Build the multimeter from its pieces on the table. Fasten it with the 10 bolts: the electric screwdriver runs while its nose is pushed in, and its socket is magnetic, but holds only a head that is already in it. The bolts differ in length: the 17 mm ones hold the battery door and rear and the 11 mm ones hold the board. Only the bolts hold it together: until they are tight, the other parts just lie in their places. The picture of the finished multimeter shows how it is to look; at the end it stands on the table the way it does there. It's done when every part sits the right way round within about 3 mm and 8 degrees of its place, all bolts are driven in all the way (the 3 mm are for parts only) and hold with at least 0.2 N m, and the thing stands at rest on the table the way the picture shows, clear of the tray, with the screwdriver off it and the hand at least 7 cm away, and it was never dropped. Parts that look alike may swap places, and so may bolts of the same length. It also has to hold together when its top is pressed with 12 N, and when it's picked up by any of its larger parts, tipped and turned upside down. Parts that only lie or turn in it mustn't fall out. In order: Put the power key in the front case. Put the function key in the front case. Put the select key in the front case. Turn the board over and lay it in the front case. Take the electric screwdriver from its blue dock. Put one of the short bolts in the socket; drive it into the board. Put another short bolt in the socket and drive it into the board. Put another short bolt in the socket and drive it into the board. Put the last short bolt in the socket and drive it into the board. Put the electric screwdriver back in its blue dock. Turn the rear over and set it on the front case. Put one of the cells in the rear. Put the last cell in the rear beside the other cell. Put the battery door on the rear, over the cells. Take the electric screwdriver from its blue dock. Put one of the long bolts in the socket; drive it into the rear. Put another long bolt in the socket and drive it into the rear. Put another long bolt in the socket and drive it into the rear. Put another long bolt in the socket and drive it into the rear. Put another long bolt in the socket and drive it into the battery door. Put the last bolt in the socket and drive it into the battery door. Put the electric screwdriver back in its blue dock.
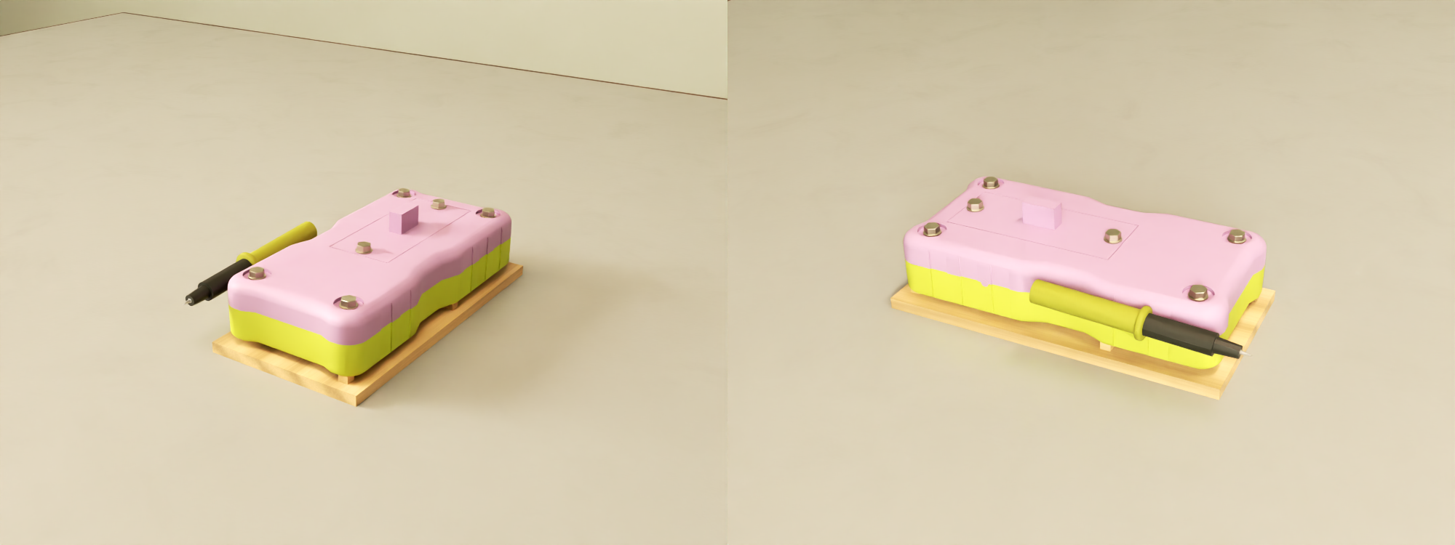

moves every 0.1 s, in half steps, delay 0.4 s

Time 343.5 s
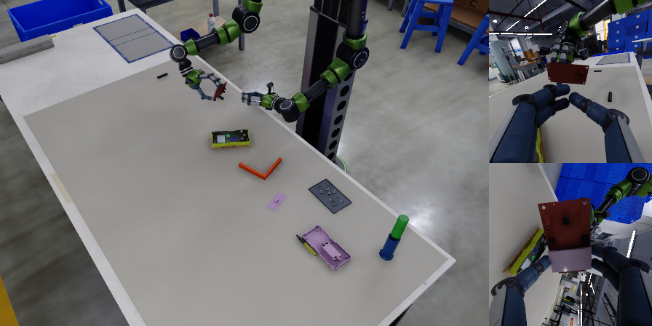C546 R473765618586513451526406521056t500463645i512536647m488537646e504714685 L501768618407499538535532588000t500501637i512496641m488496641e611720617

hold
Li500499500
hold
hold
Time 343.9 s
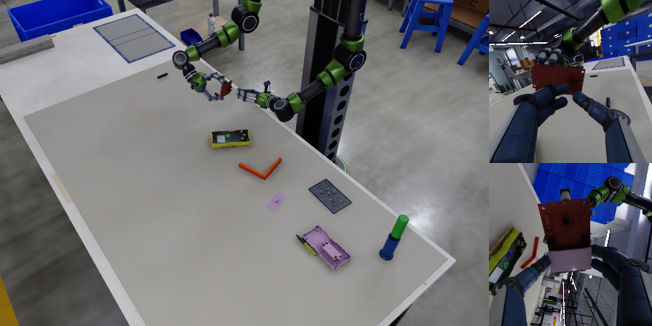C546 R477763618588500452517406530056t500463645i512536647m488537646e503714685 L498768621409497540537534586010t500514645i512487646m488487646e610720616

hold
hold
hold
hold
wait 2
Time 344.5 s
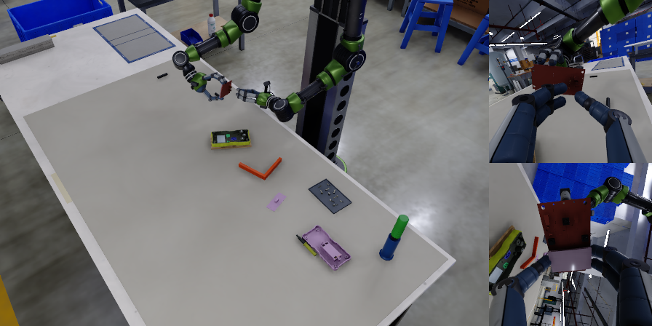C546 R477763618588500452517406530056t500463645i512536647m488537647e503714685 L499768621409497541537534586012t500515645i512486647m488486646e610720616

Rm500493499
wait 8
L499500502t500499500i500501500m500501500
L492502504t500495499i500504499m500504499
L481502508499498502500t500490496i500508497m500508497
L469498514499498504500t500488494i500510496m500510496
L462496516t500503502i500498501m500498501
L463496514
L470498512
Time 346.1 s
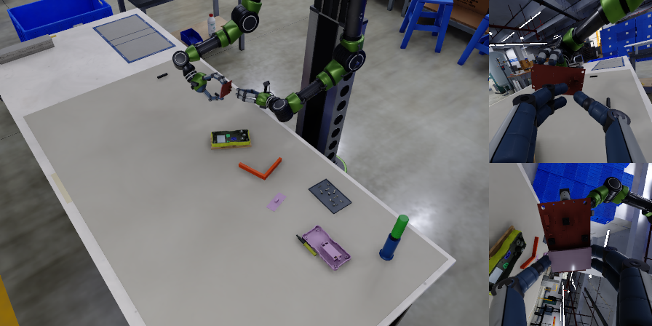C546 R477763618588500452517406530056t500463645i512536647m488537647e503714685 L497768621409497540537534586003t500510644i512490646m488490645e609720615

L478498508t500503501
L487498507
hold
hold
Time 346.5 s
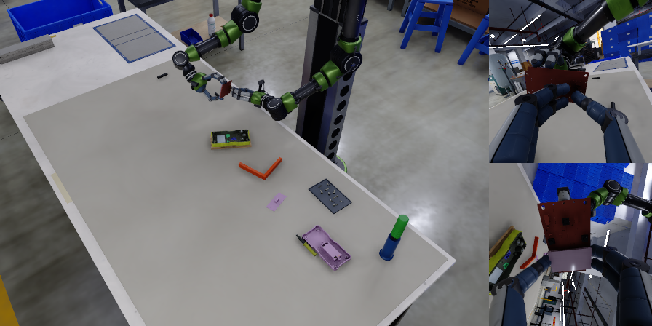C546 R477763618588500452517406530056t500463645i512536647m488537647e503714685 L490768624408495540536535587006t500512645i512489646m488489646e605720613

L500498500
hold
hold
hold
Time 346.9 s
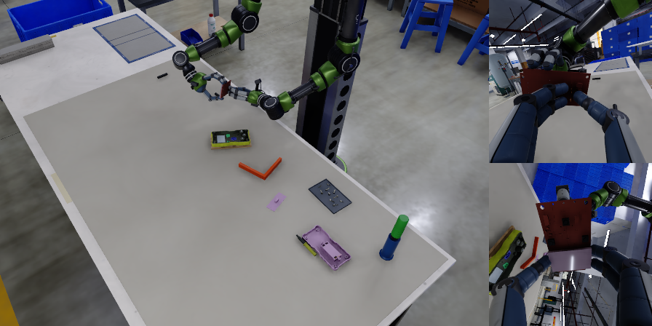C546 R477763618588500452517406530056t500463645i512536647m488537647e503714685 L489768625408495540536535587008t500513645i512488646m488488646e603720612

Lt500495500i500504500m500504500
hold
Lt500495500i500505500m500505500
Lt500499500i500505500m500505500
Lt500499500i500501500m500501500
Lt500496498i500502499m500502499
Lt500492496i500504497m500504497
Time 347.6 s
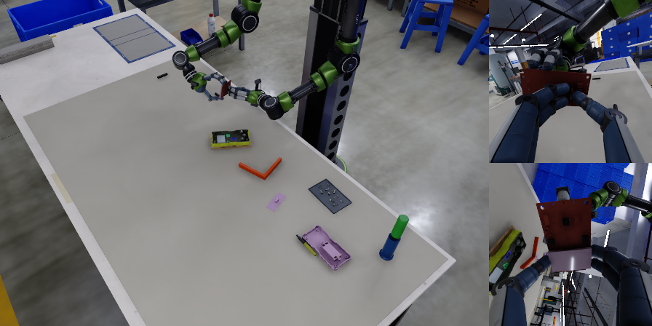C546 R477763618588500452517406530056t500463645i512536647m488537647e503714685 L488768625408495540536535587001t500509646i512491646m488491646e603720612

Lt500490495i500505497m500505497
Lt500492496
Lt500492497i500506498m500505498
hold
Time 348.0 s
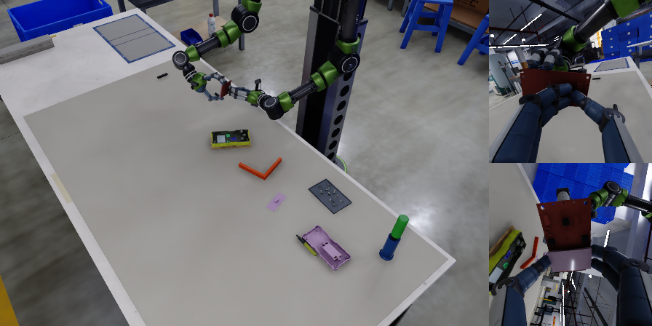C546 R477763618588500452517406530056t500463645i512536647m488537647e503714685 L488768625408495540536535587000t500508645i512494646m488494646e603720612

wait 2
Lm500506498
hold
Rt500508499i500492499m500494499
Rt500503500i500497500m500498500
Rt500499500i500501500m500501500
Rt500498500i500502500m500502500
Rt500497500i500503500m500503500
Rt500496500i500504500m500504500
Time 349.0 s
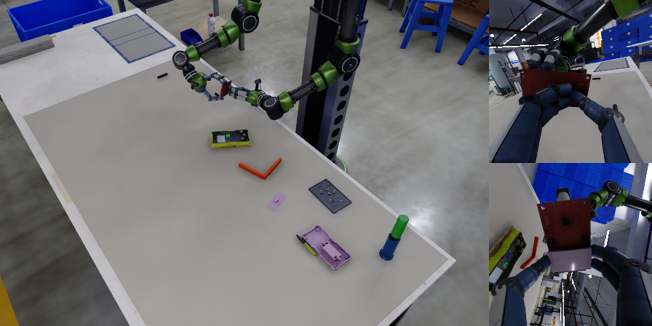C546 R477763618588500452517406530057t500462646i512537647m488537647e503714685 L488768625408495540536535587000t500507645i512494646m488494646e603720612

Rt500489500i500511500m500511500
Rt500489500 Li500506497
Ri500508500
Rt500497500
hold
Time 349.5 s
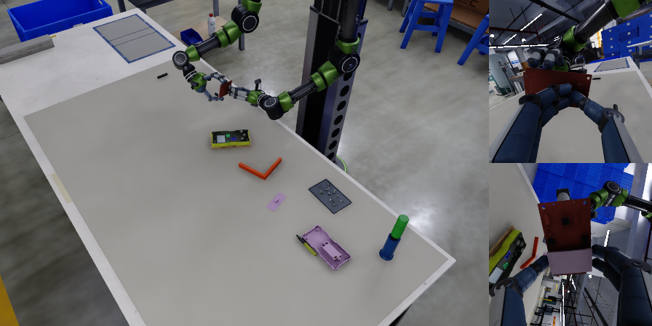C546 R477763618588500452517406530065t500458646i512541647m488541647e503714685 L488768625408495540536535587000t500507645i512494646m488494646e603720612

hold
hold
hold
hold
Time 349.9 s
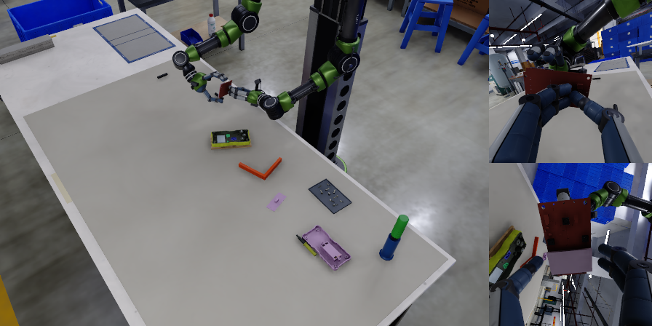C546 R477763618588500452517406530084t500449646i512550647m488549647e503714685 L488768625408495540536535587000t500507645i512494646m488494646e603720612

R493498505
R484498510
R471500518
R460500522
R457500522
R464498520
R479498514
hold
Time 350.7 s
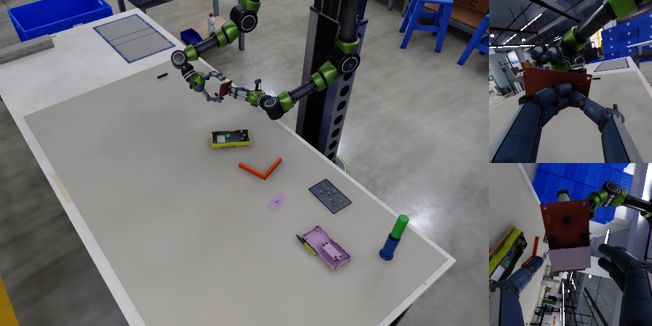C546 R474763619588500452517406530084t500449646i512550647m488549647e499712684 L488768625408495540536535587000t500507645i512494646m488494646e603720612

hold
hold
Lm500506497
hold
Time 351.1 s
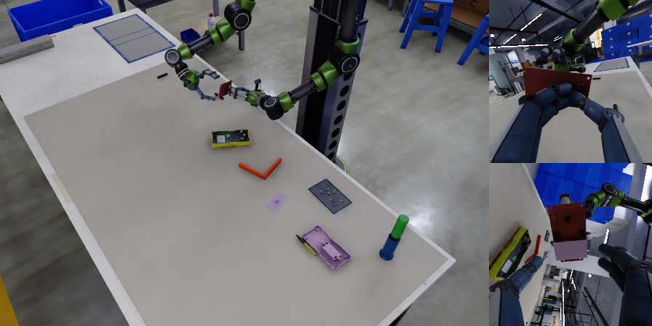C546 R468763623588500452517406530084t500449646i512550647m488549647e495710684 L488768625408495540536535587000t500507645i512494646m488494646e603720612

hold
hold
hold
hold
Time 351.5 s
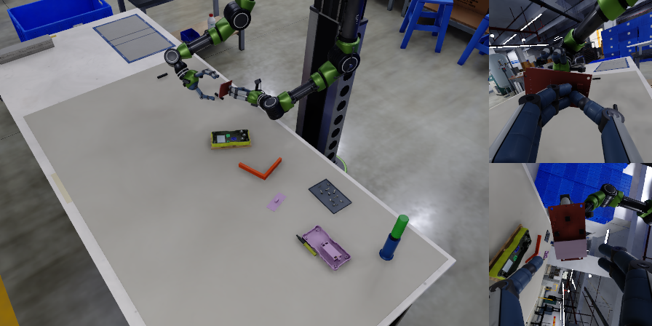C546 R468763623588500452517406530084t500449646i512550647m488549647e495710684 L488768625408495540536535587000t500507645i512494646m488494646e603720612

hold
hold
hold
hold
hold
hold
hold
hold
hold
hold
hold
hold
hold
hold
hold
hold
hold
hold
hold
hold
hold
hold
Lt500493497
hold
hold
hold
hold
hold
hold
hold
hold
hold
hold
hold
hold
hold
hold
hold
Li500507497
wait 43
R503494500 L502496501
R503482500e496480499 L502482501m500505498e498484499
R503464500e494460498 L503464500e498464499
R502446501e492440497 L503444500e498444499
R502434501e494430498 L503436500e496434499
R502430501e496426499 L502430501e497430498
R503432500e496428499 L502434501e496430499
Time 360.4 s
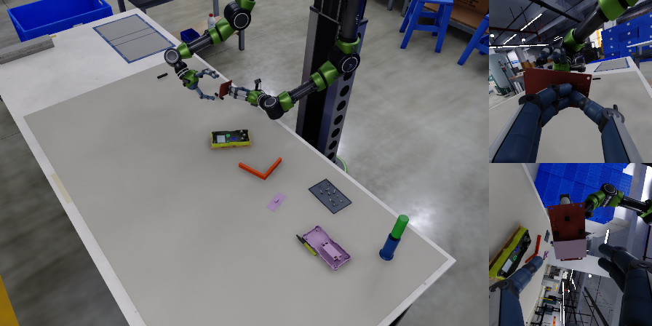C546 R468761623588500452517406530084t500449646i512550647m488549647e495708684 L488766625408495540536535587000t500507645i512494646m488494646e604718612

R504444501e494432498 L502444501e494436498
R504462501e494446498 L503462500e494450498
hold
hold
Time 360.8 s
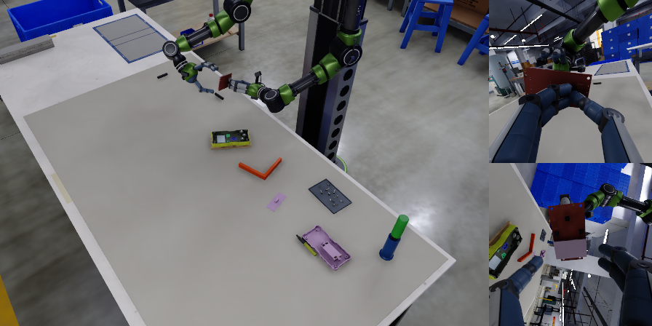C546 R467750623588500453516406530084t500449646i512550647m488549647e495698684 L488755625408495540536535587000t500507645i512494646m488494646e604708612

hold
L502498501
hold
hold
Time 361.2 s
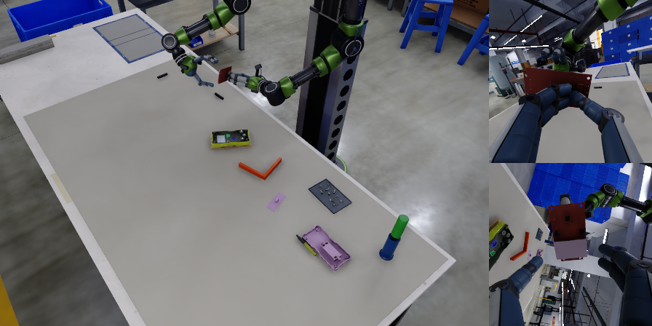C546 R468744623588500452517406530084t500449646i512550647m488549647e494691684 L488749625408495540536535587000t500507645i512494646m488494646e603701612

hold
hold
hold
L504502495495500496500
L504508488491502493500
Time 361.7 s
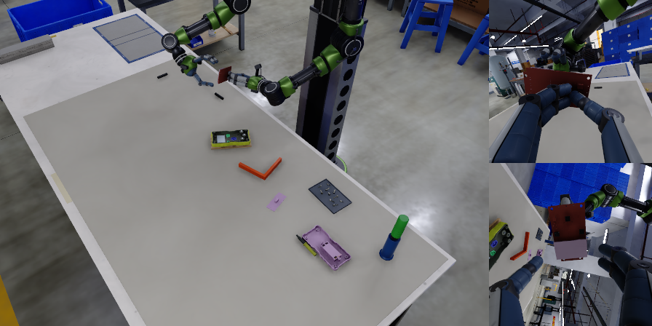C546 R468744623588500452517406530084t500449646i512550647m488549647e494691684 L488749625408495540536535587000t500507645i512494646m488494646e603702612

L504516478481506485500
L503520470475510480500
L503526464471510475500
L502528461468510473500
L502530461467510471500
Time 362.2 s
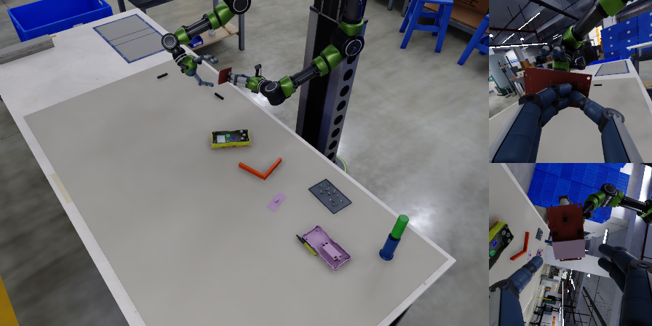C546 R468744623588500452517406530084t500449646i512550647m488549647e494691684 L489751623409501541538538584000t500507645i512494646m488494646e603702612

L502528461467512471500
L501530460468512470500m500506497
L501530460468512470500
L502530461467510471500
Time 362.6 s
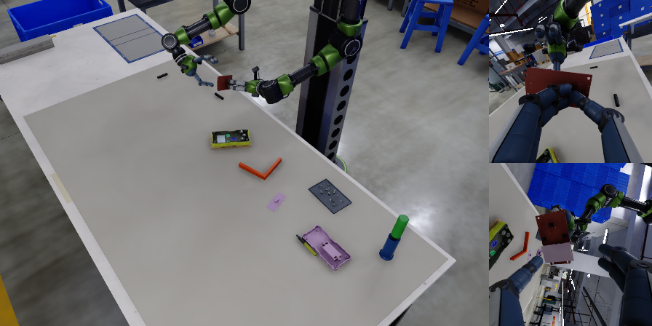C546 R468744623588500452517406530084t500449646i512550647m488549647e494691684 L489756616413523545550546574000t500507645i512494646m488494646e601702611

L501528463467510471500
L503530464467510471500
L501530463467512471500
L503534464467512471500
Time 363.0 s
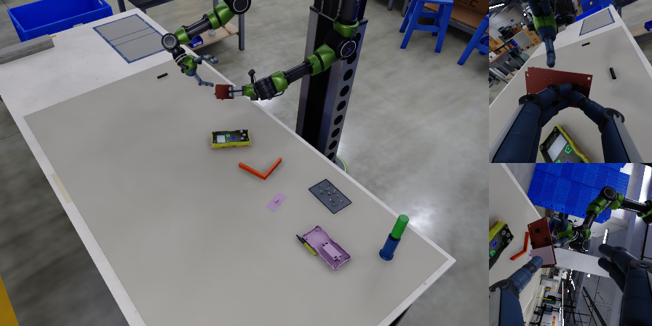C546 R468744623588500452517406530084t500449646i512550647m488549647e494691684 L489762609423546544563549560000t500507645i512494646m488494646e596702609

L500532464467512471500
L500534464468510470500
L500532464467510471500
L501532463467510471500
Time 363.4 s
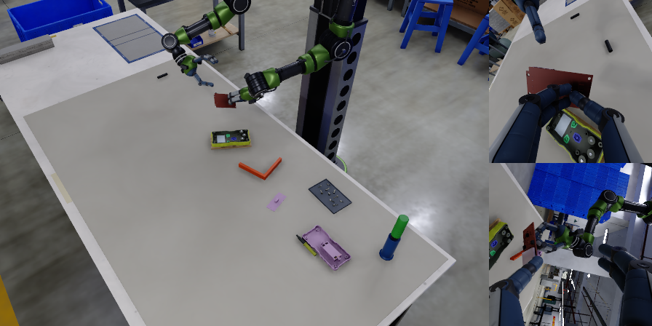C546 R468744623588500452517406530084t500449646i512550647m488549647e495691684 L490769603435566537575548546000t500507645i512494646m488494646e590701606

L502530466467512471500
L500530464467512471500
L500530464467512471500
L501530463467512471500
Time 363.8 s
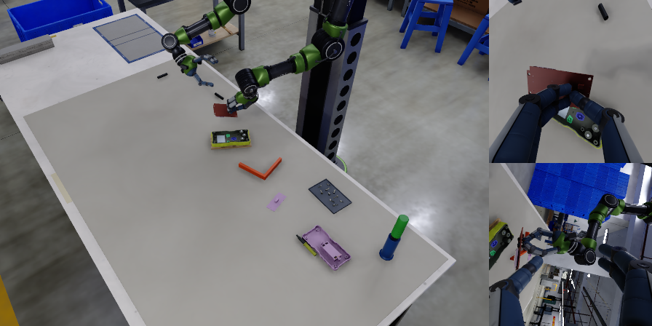C546 R468744623588500452517406530084t500449646i512550647m488549647e495691684 L490775596450583526585542532000t500507645i512494646m488494646e581700604

L502532466468510473500
L503536470471508475500
L503540477478506480500
L504536485486506489500
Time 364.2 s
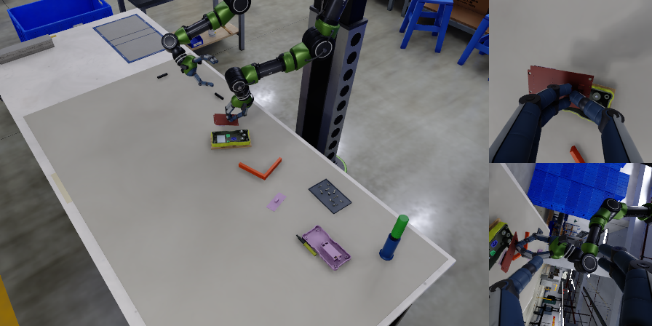C546 R468744623588500452517406530084t500449646i512550647m488549647e495691684 L490782588469595509594530516000t500507645i512494646m488494646e571697602

L505528494492504494500
hold
hold
hold
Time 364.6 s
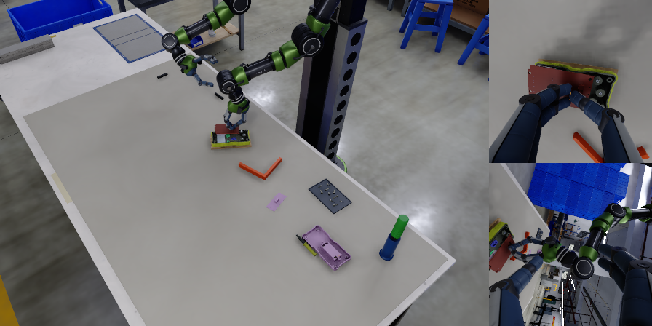C546 R468744623588500452517406530084t500449646i512550647m488549647e495691684 L490788584479598499597521510000t500507645i512494646m488494646e561693601

hold
hold
hold
hold
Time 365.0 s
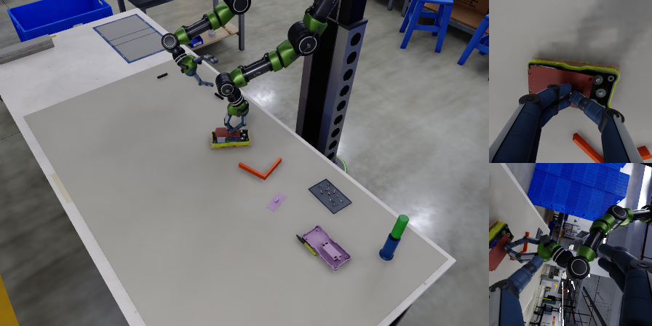C546 R468744623588500452517406530084t500449646i512550647m488549647e495691684 L490790584480598497598520509000t500507645i512494646m488494646e559692601

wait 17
L501500498503498500500
L499502494504496498500
L496508492505494497500
L496514492505492497500
L498516493
L501514496
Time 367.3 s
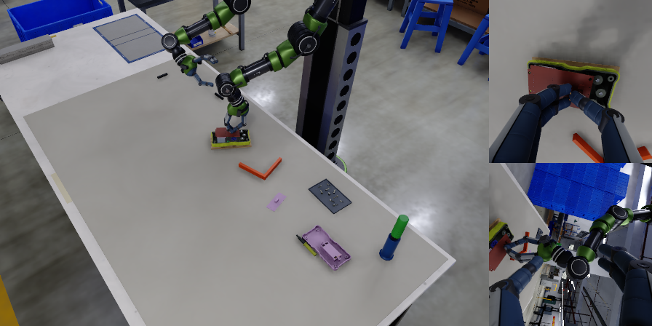C546 R468744623588500452517406530084t500449646i512550647m488549647e495691684 L490790584481598498598519510000t500507645i512494646m488494646e558691601

L501508498
L504504501
hold
hold
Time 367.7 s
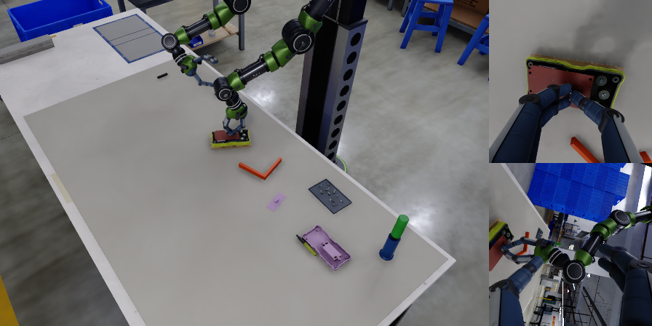C546 R467744623588500452517406530084t500449646i512550647m488549647e495691684 L489793582482598500597518514000t500507645i512494646m488494646e552688598

hold
hold
hold
hold
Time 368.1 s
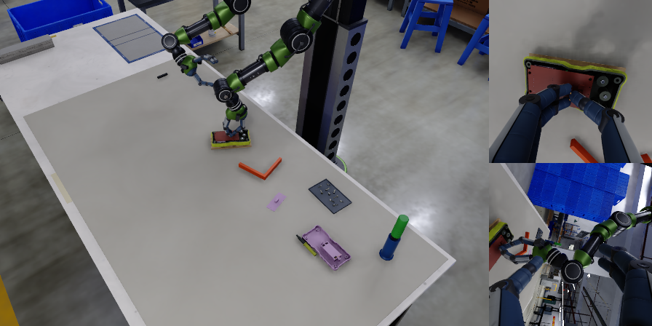C546 R468744623588500452517406530084t500449646i512550647m488549647e495692684 L489794582482598500597518514000t500507645i512494646m488494646e552687598

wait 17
L503500500
L504502501499500502500
L504504501
L504504501
L504504501499500502500
L503504502
L503504502
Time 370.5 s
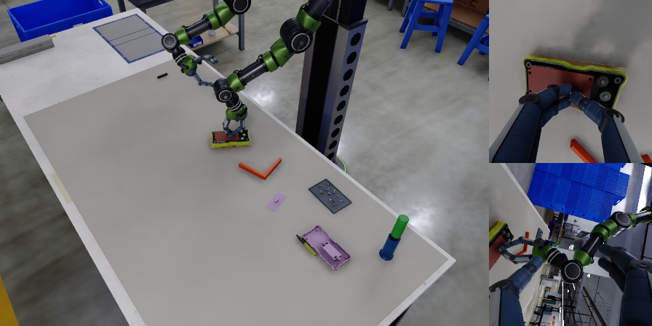C546 R468744623588500452517406530084t500449646i512550647m488549647e495691684 L489794582482598500597518514000t500507645i512494646m488494646e552687598

L500502500
L500502500
L503502500
L504502501
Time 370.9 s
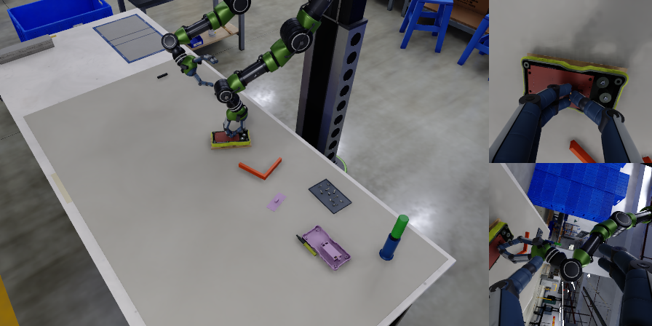C546 R468744623588500452517406530084t500449646i512550647m488549647e495691684 L490796583481598499597518514000t500507645i512494646m488494646e551687598

L503504500
hold
L500502500
L503498500
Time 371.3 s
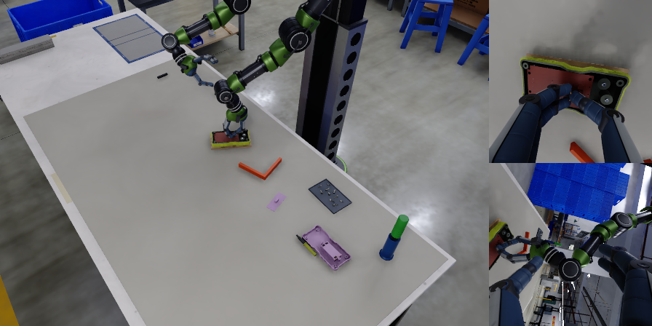C546 R468744623588500452517406530084t500449646i512550647m488549647e495691684 L489796583481598499597519514000t500507645i512494646m488494646e550686598

hold
hold
hold
hold
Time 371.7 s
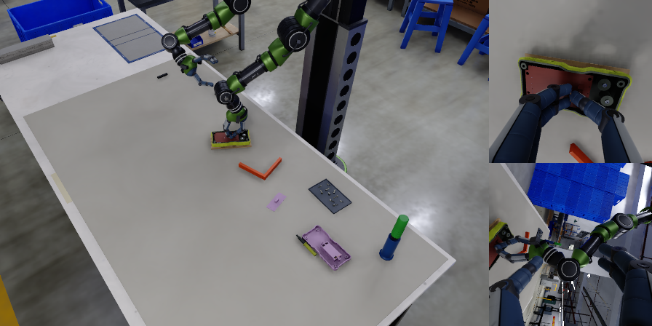C546 R468744623588500452517406530084t500449646i512550647m488549647e495691684 L489797583481598499597519514000t500507645i512495646m488494645e548685597

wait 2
Lt500494497m500505498
L502498501t500497499i500503499m500503499
Lt500501500i500499500m500499500
Lt500502500i500498500m500498500
Lt500503500i500497500m500497500
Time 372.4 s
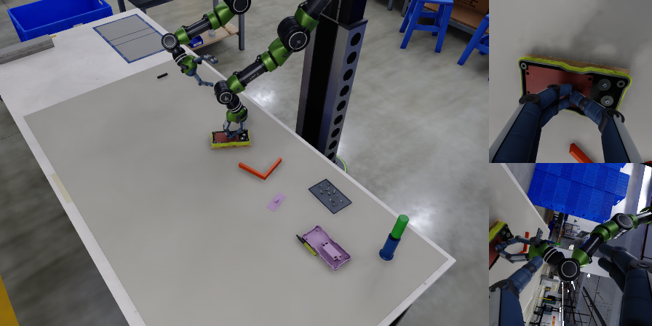C546 R468744623588500452517406530084t500449646i512550647m488549647e495691684 L489797583481598499597519514000t500507645i512495646m488494645e549685598

L503498500i500497500m500497500
Lm500499500
hold
Lt500502500
hold
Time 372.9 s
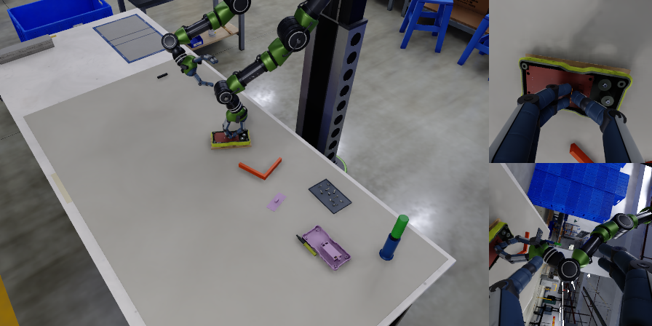C546 R468744623588500452517406530084t500449646i512550647m488549647e495691684 L489797583481598499597519514000t500509645i512492646m488491646e548685598

hold
L504496501t500502501
L504492501
L503484500
L500478500m500499500
L503470500i500499500m500498500
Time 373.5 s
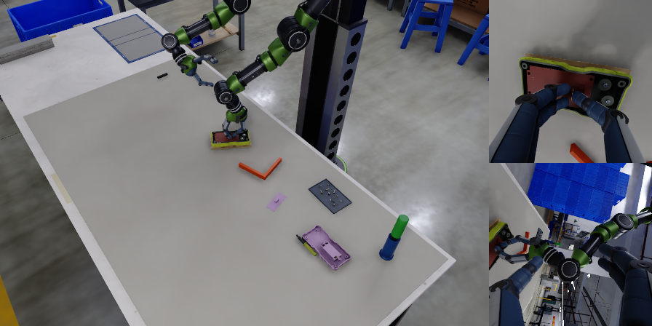C546 R468744623588500452517406530084t500449646i512550647m488549647e495691684 L489797582481598499597519514003t500511644i512491646m488491646e549685598

L504466501i500498501m500498501
L506462499
L504462501m500499501
L504472501
